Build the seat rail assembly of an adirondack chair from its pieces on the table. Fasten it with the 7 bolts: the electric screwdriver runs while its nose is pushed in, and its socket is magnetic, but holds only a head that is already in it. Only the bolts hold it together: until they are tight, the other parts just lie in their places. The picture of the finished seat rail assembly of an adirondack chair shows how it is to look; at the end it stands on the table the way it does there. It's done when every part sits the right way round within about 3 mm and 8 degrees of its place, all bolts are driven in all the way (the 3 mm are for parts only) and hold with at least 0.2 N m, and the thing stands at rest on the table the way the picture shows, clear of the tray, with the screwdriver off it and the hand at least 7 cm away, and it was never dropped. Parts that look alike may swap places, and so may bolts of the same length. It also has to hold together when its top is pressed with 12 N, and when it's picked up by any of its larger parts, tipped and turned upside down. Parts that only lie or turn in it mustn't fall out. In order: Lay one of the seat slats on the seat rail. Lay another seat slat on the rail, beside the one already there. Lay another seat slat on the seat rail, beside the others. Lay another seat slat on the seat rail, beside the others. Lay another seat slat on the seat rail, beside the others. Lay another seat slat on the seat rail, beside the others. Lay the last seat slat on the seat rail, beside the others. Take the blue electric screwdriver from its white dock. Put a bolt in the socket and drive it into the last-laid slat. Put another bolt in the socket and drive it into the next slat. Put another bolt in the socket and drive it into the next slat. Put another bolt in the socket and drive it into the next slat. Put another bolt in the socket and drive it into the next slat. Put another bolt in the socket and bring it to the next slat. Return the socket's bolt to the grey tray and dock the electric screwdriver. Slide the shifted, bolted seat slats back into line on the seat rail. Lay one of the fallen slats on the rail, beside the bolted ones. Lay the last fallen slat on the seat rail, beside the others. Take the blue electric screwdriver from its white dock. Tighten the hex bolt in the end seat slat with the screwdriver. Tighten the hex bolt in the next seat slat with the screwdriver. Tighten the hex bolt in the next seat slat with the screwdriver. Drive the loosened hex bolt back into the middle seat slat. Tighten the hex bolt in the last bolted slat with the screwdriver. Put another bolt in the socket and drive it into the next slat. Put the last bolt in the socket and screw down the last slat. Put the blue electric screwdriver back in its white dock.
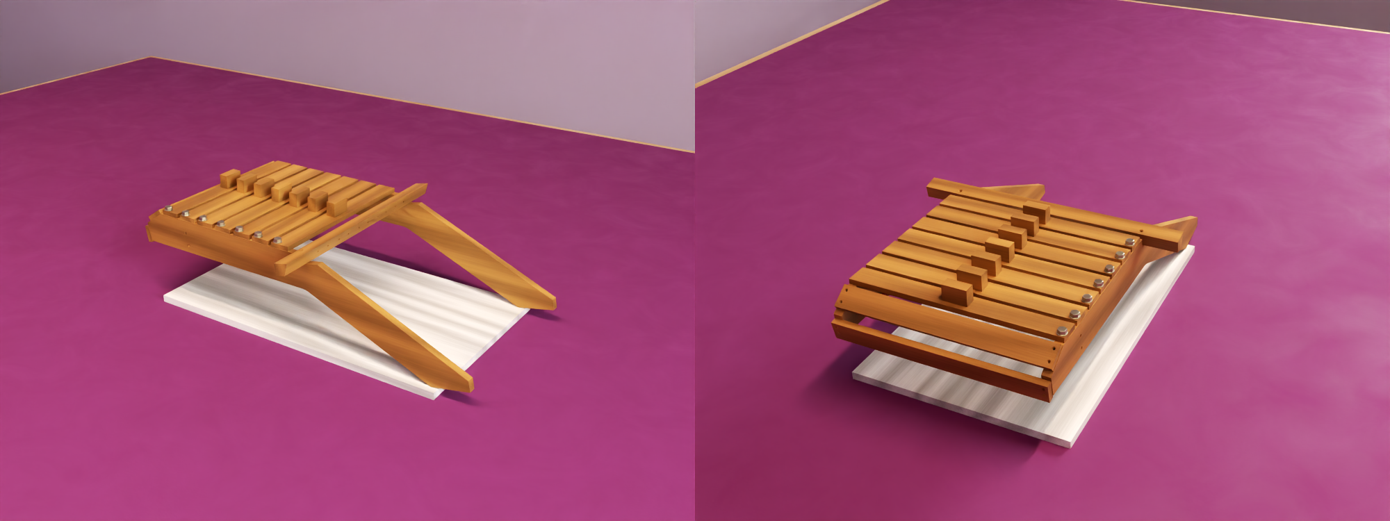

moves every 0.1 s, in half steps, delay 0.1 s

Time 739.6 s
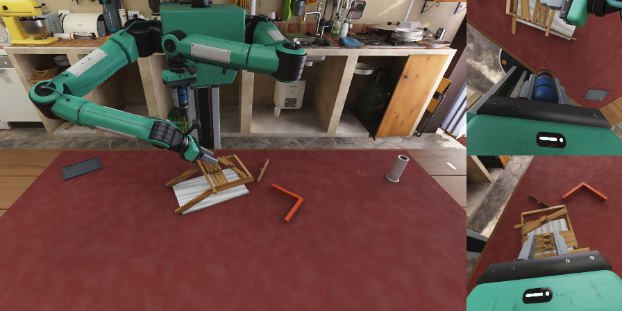C537 R482637431570566529539499408016e355580437 L452600467499600500415499448036e542554449

R449500514506496490500
R436504524508494485500e443510547
R425510538513492481500
R418514551515492475500
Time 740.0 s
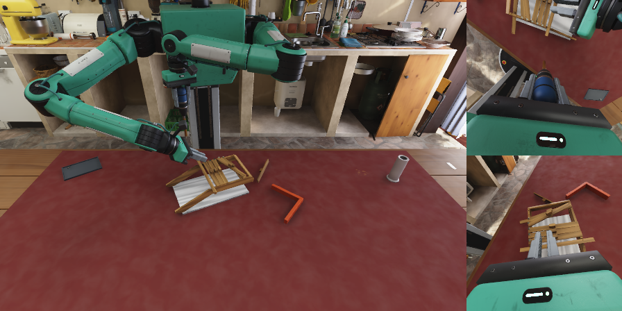C537 R470638434574558534542500409011e343582447 L452600467499600500415499448036e542555449

R416518561516490472500
R419520563516490472500
R421520562516492472500
R423518562515492471500
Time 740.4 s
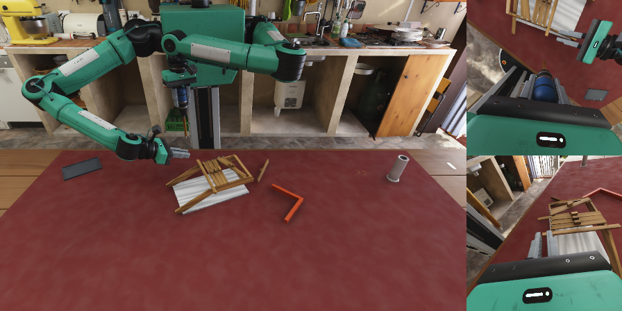C537 R452642446581538545548501412011e330585463 L452600467499600500415499448036e543554449

R437514557514494473500
R455512555512494479500
R483508548508496485500e495506513
R513504540505496491500
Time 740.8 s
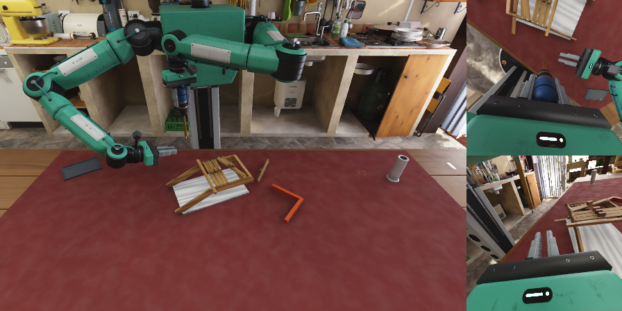C537 R440645458584519551551500414011e326586471 L452600467499600500415499448036e543554449

R532500534
R538496528
R530494521500500500500
R519496513
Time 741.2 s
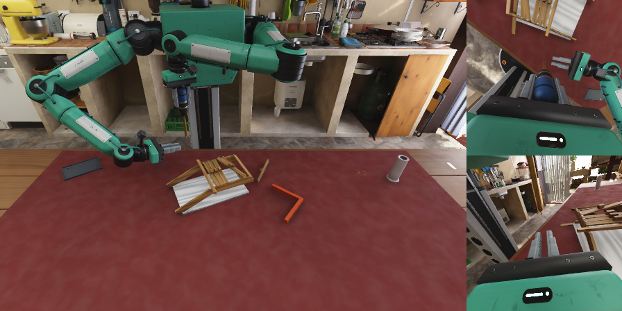C537 R446645464584516552553500415011e328589470 L452600467499600500415499448036e543554449

R511498508
R507498505
R506498504
R505496502
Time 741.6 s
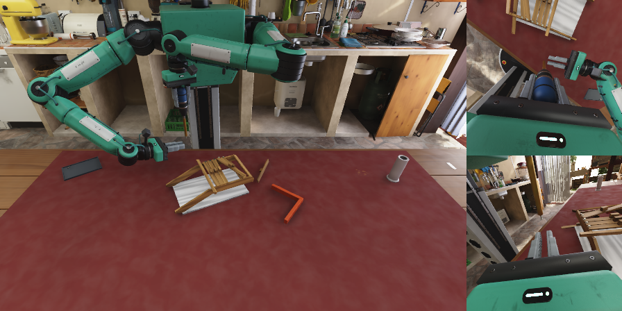C537 R448645465584516552552500415011e328590470 L452600467499600500415499448036e543554449

R505496502
R504498503
hold
hold
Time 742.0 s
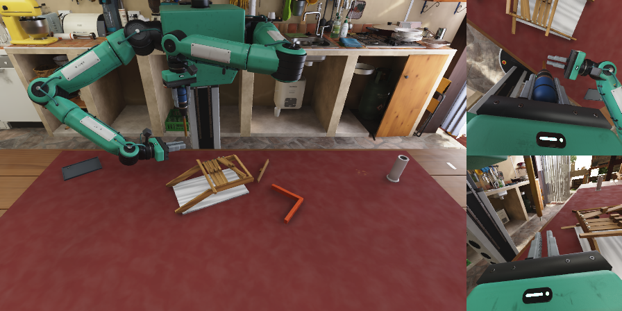C537 R449645465584516552552500415011e329590470 L452600467499600500415499448036e543554449

hold
hold
hold
hold
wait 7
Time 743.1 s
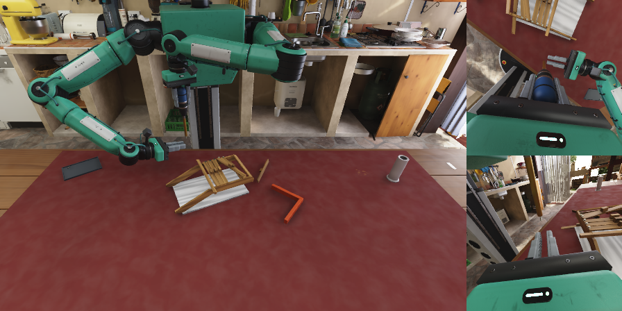C537 R449645465584516552552500415011e329590470 L452600467499600500415499448036e543554449

hold
hold
hold
hold
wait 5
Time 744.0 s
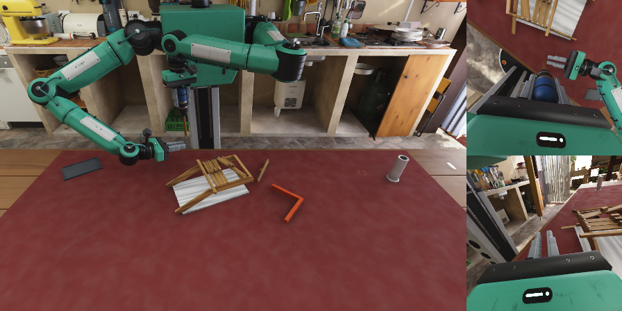C537 R449645465584516552552500415011e329590470 L452600467499600500415499448036e543554449

L498498501
L494502496
L488506493
L483510493
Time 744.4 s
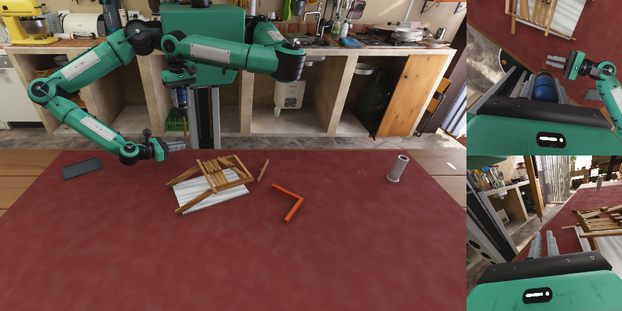C537 R449645465584516552552500415011e329590470 L451601466499600500415499448036e541555449

L486514494
L495516498
L500514500
L502512504
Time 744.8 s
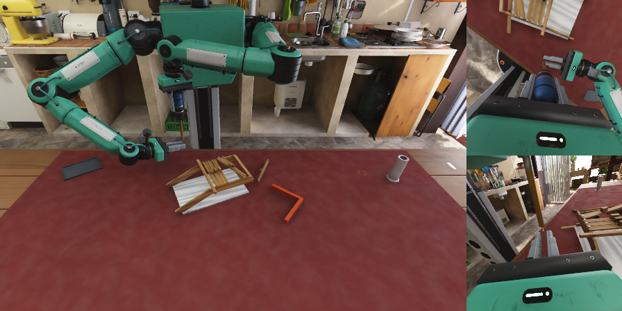C537 R449645465584516552552500415011e329590470 L448604465500600500415499448036e540557449

L502508504
L501502502
hold
hold
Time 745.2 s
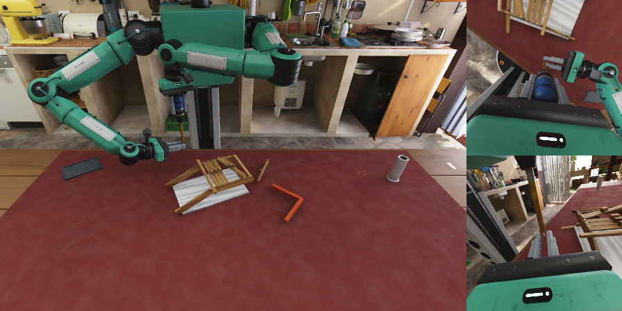C537 R449644465584516552552500415011e329590470 L448606465499600500415499448036e540558449

hold
hold
hold
hold
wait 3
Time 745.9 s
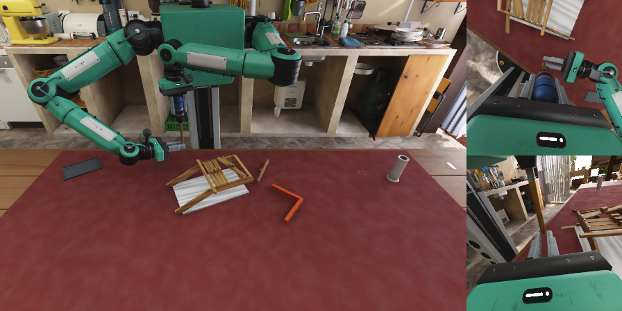C537 R449645465584516552552500415011e329590470 L448606465499600500415499448036e540558449

hold
hold
hold
hold
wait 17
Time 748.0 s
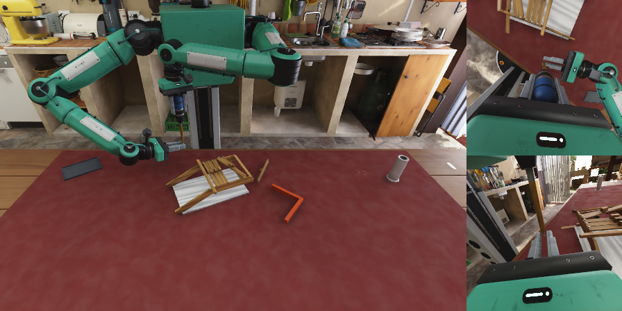C537 R449645465584516552552500415011e329590470 L448606465499600500415499448036e540558449

hold
hold
hold
hold
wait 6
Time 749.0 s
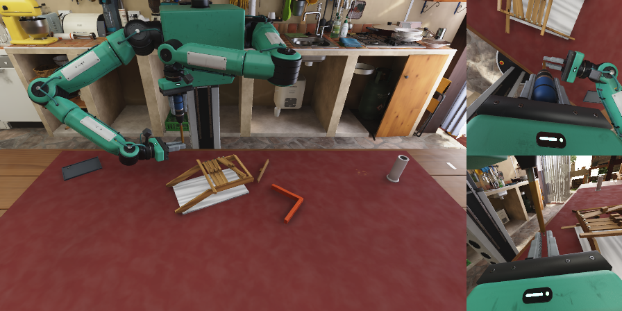C537 R449645465584516552552500415011e329590470 L448606465499600500415499448036e540558449

hold
hold
hold
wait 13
R501498502500500500488
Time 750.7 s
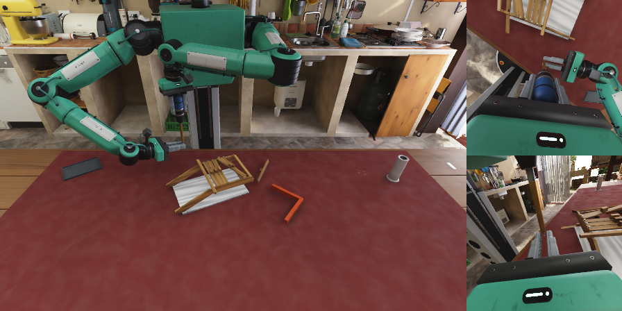C537 R449645465584516552552500415011e329590470 L448606465499600500415499448036e540558449

hold
hold
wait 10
L501494502
L502490504
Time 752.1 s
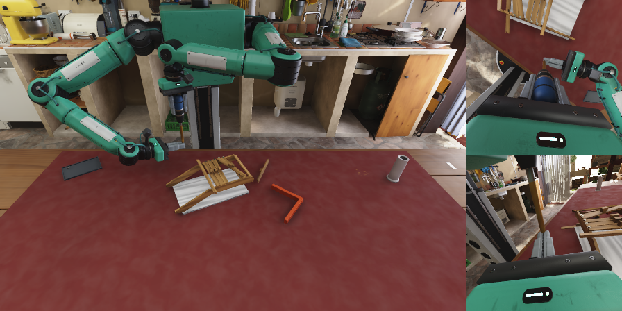C537 R449644465584516552552500415001e329590470 L448606465499600500415499448036e540558449

L504486503
L507480505
L511474510
L515472513
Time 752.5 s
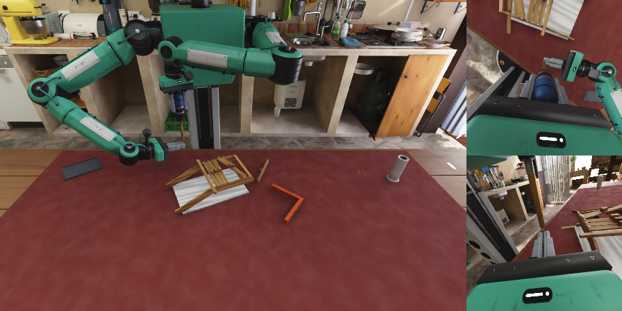C537 R449644465584516552552500415001e329590470 L449603465499600499415499448036e541556449

L512474512
L511482508
L505490506
hold
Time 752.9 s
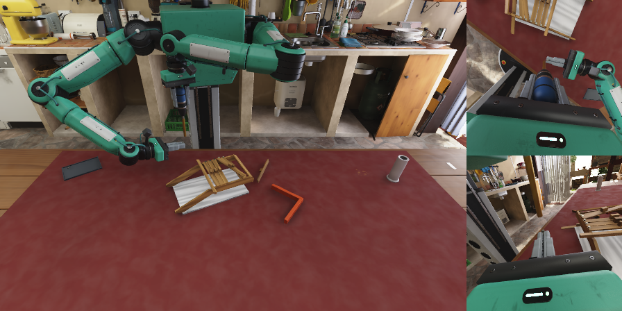C537 R449644465584516552552500415001e329590470 L451600467499600500415499448036e542554449

hold
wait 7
R499498503
R493498499
R483500493
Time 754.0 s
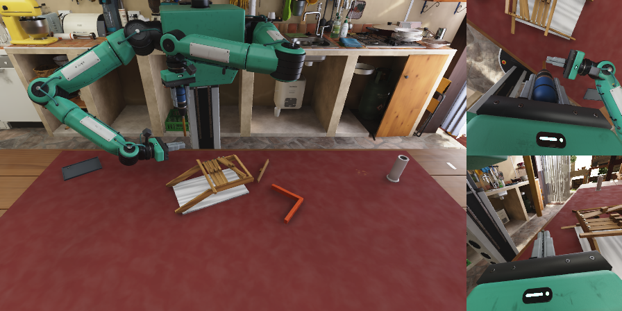C537 R448644465584516552552500415001e328590470 L451600467499600500415499448036e542554449

R472500487501500502500
R455502484502502508500
R437504484502504519500
R422508486506504530500
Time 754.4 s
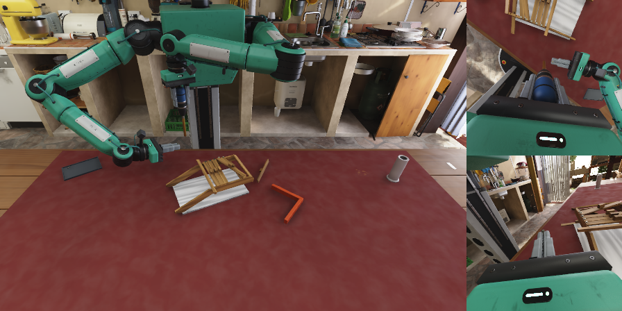C537 R440645462584519551551503414001e324584473 L451600467499600500415499448036e542554449

R412514492508506540500
R403520496508510549500
R399520498508516554500
R399520498508518554500
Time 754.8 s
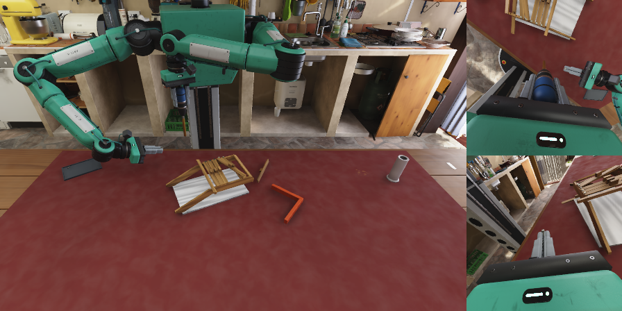C537 R421649460578541548541523412001e317569479 L451600467499600500415499448036e542554449

R397520503508520554500
R393520505506524553500
R392518506503526552500
R391518504501528553500
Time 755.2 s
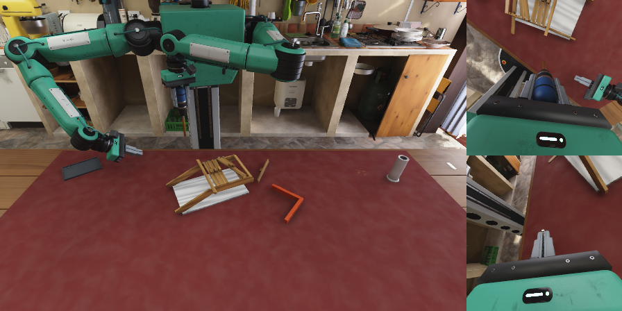C537 R398653460563567538514539409001e312554489 L451600467499600500415499448036e542554449

R389520500500530551500
R391520499499532549500
R392518497496534546500
R390516498491536546500e496456533
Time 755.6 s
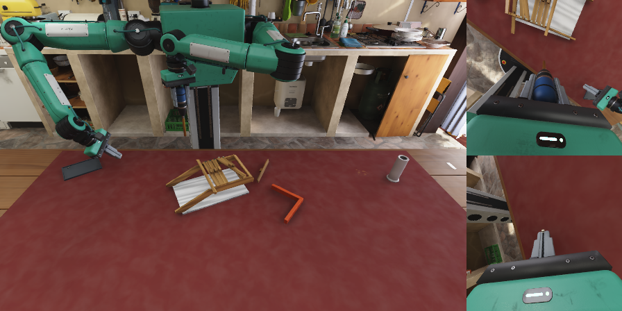C537 R374658460542587527478538410001e310542496 L451600467499600500415499448036e542554449

R388516498489538547500
R389516496488538544500
R394516496486538540500
R403516496485534534500 L503496501
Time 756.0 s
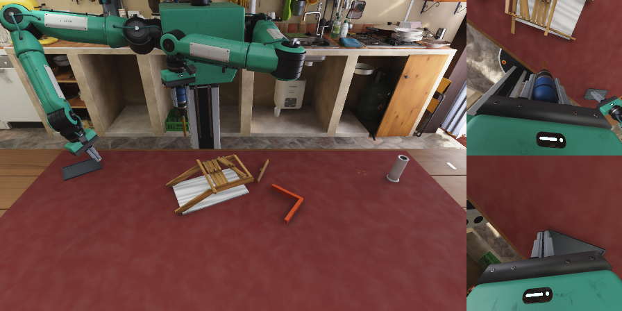C537 R350662458518598511445519419001e310534501 L451600467499600500415499448036e542553449

R422520500488526526500
R447524501491518518500
R472524502494512512500
R491522504496506506500
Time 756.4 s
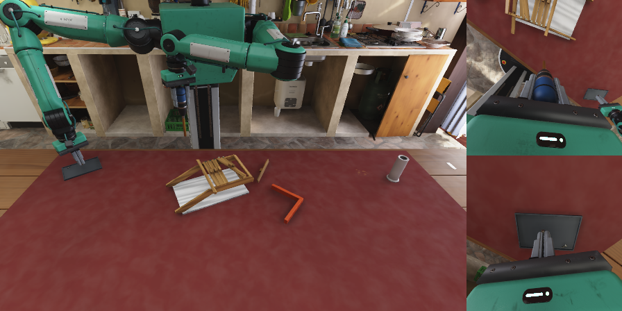C537 R336667458502600501429502429001e310534501 L451600467499600500415499448036e542553449

R499516503
R501510502
hold
hold
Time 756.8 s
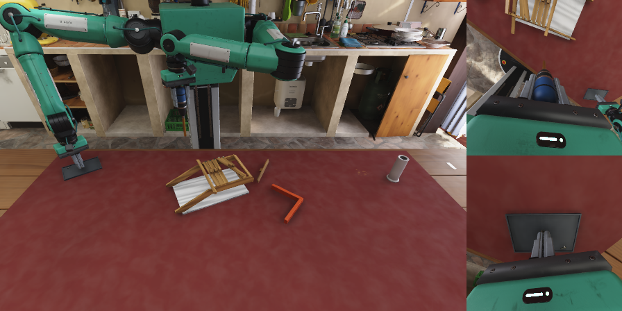C537 R335670458500600500428500431001e310535500 L451600467499600500415499448036e542553449

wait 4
R501500502
R501502502
R502504504
R502504504
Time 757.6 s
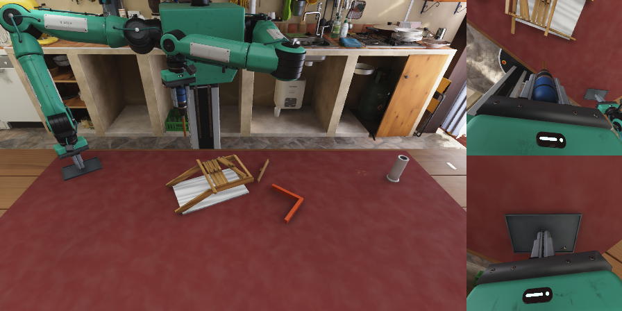C537 R335671458500600500428500430001e310536499 L451600467499600500415499448036e542553449

R501506502
R501506502
R502506504
R501498502
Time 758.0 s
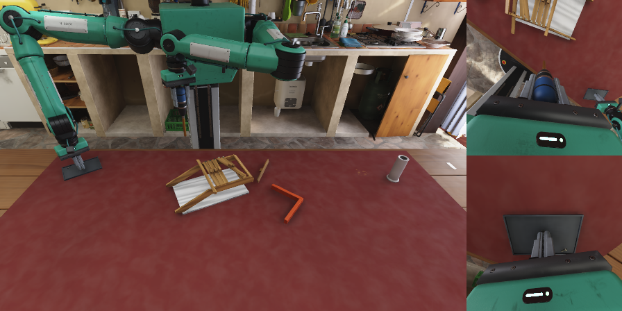C537 R335672458500600500428500430001e310537499 L451600467499600500415499448036e542553449

hold
R501498502
hold
hold
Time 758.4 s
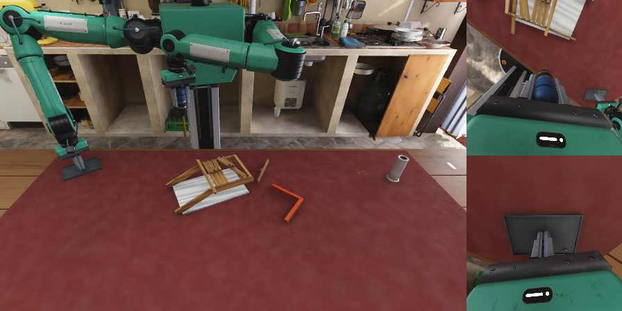C537 R335672458500600500428500430001e310537499 L451600467499600500415499448036e542553449

hold
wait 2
R502498504500500500514
R502498504500500500508
hold
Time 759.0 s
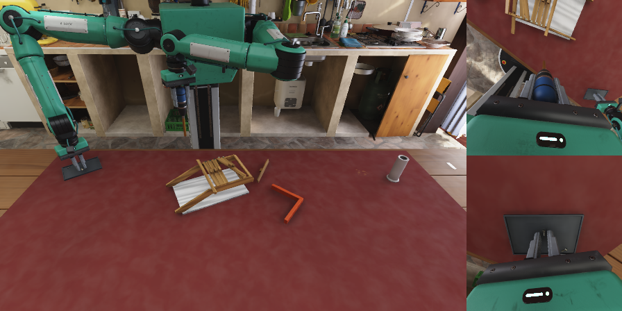C537 R335672458500600500428500430009e310537499 L451600467499600500415499448036e542553449

hold
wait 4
R501496502
R501492502
R501482502
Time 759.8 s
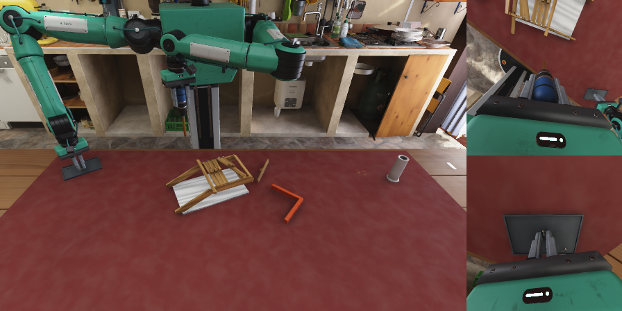C537 R335672458500600500428501430009e310536499 L451600467499600500415499448036e542553449

R501470502
R502462504
R504468503
R503476501
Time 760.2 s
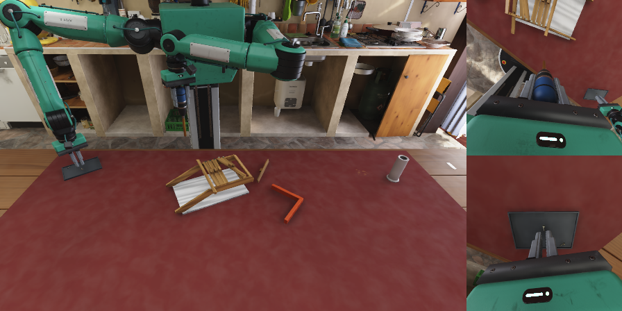C537 R335665458500600500428500431009e311532502 L451600467499600500415499448036e542553449

hold
hold
hold
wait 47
R502496504500500500540 L504496503
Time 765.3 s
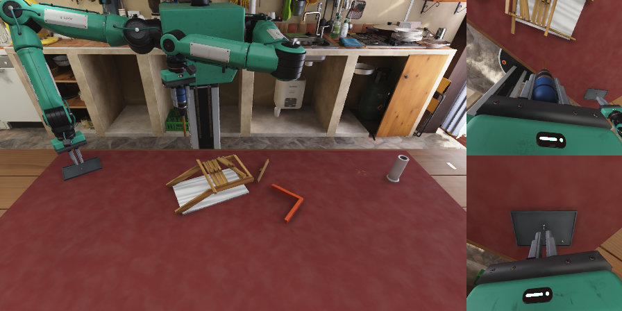C537 R335664458500600500428500430009e311531503 L451600467499600500415499448036e542553449

R502490504500500500540 L514496502
R501484502500500500539 L527496500
R501476502 L548498499
R503476501 L567500496
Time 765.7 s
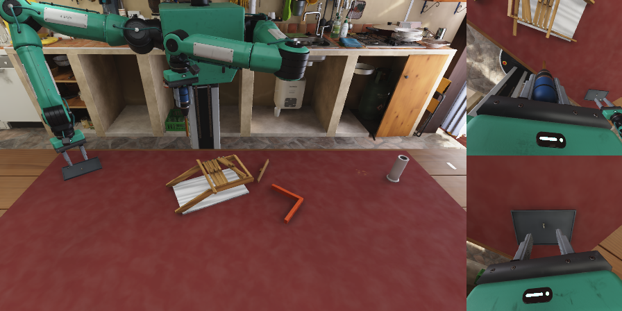C537 R335662458500600501428501431050e311529504 L457600466499600499415499448036e548554450

R504480503 L587500496
R502486504 L596498496
R499490503 L602498495
R499492503 L604498494
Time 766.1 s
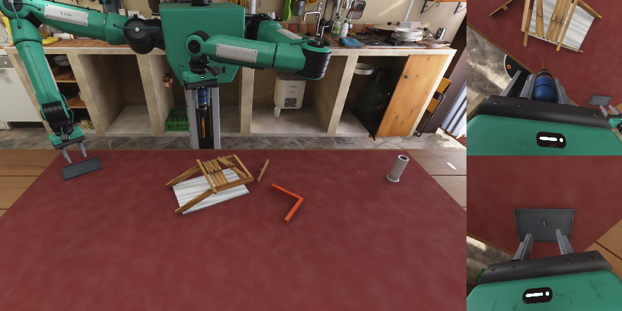C537 R335658458500600501428501430050e311526505 L476600464499600499415499448036e569554456

L607498493
R501496502 L609498492
L609498492
L605496492
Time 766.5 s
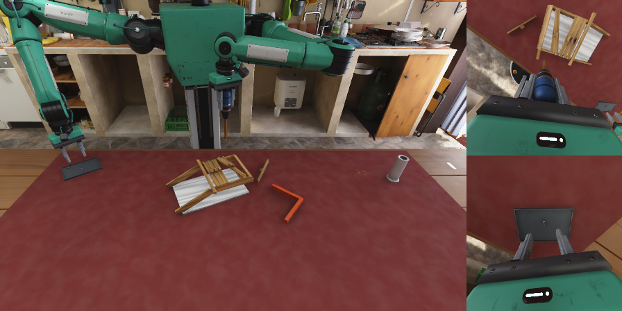C537 R335658458500600501428501430050e311526506 L499601462499600499415499448036e591555470

L605496492
L604498490
L604498490
L602500491
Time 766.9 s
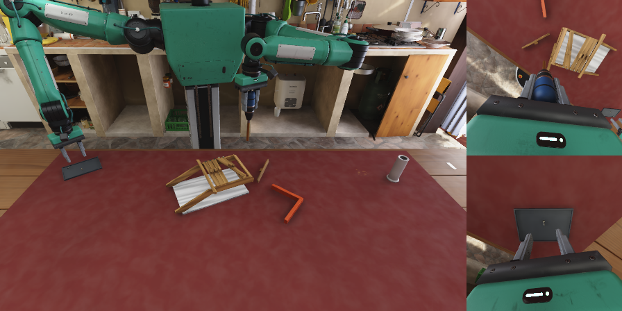C537 R335658458500600501428501430050e311526505 L521601460499600499415499448036e609556488

L601500493
L600498496e552492590
L604496494
L607494493
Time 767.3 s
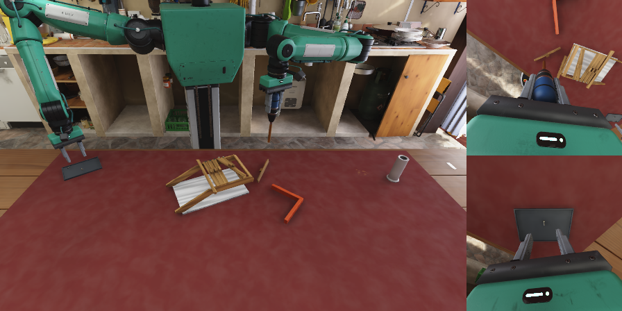C537 R335658458500600501428501430050e311527506 L543601458499600499415499448036e621555508

L608496494
L608498494
L607498495e521490576
L605496496
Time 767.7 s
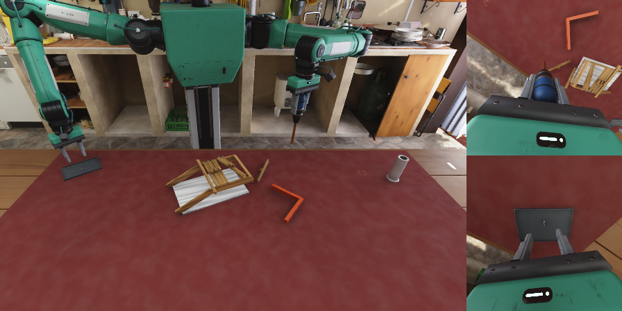C537 R335658458500600501428501430050e311527506 L566601456499600500415499448036e627554526

L605496492
L602498491
L603502493
L606504493e504494540
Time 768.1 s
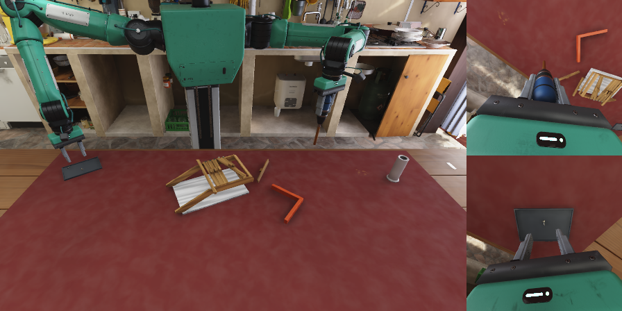C537 R335658458500600501428501430050e311527506 L588601454500600500415499448036e629553538

L606502493
L600500492
L599500490
L600496487
